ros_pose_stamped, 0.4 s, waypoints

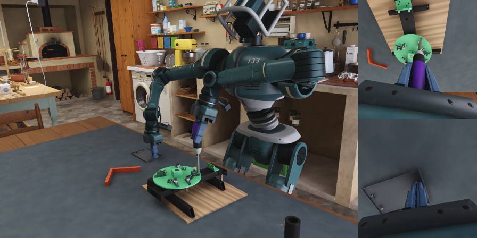R 351 -339 15, 0 0 -100, 13 99 0, 2. L 438 63 228, 32 -15 -94, 41 91 -1, 29. Base. Camera 1094 800 584, -60 -75 -28, -77 63 -5
right_pose: {position: {x: 0.3509, y: -0.3386, z: 0.0151}, orientation: {x: -0.064, y: -0.998, z: 0.001, w: 0.002}}
right_gripper: {position: 0.0016}
left_pose: {position: {x: 0.4377, y: 0.0629, z: 0.2285}, orientation: {x: 0.204, y: 0.963, z: -0.039, w: 0.173}}
left_gripper: {position: 0.0293}
base: {forward: 0.0000, left: 0.0000, turn_left: 0.000}

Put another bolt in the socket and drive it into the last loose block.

right_pose: {position: {x: 0.3511, y: -0.3257, z: 0.0468}, orientation: {x: -0.103, y: -0.994, z: -0.038, w: 0.019}}
right_gripper: {position: 0.0000}
left_pose: {position: {x: 0.4368, y: 0.0635, z: 0.2238}, orientation: {x: 0.205, y: 0.963, z: -0.038, w: 0.172}}
left_gripper: {position: 0.0000}
base: {forward: 0.0000, left: 0.0002, turn_left: 0.000}
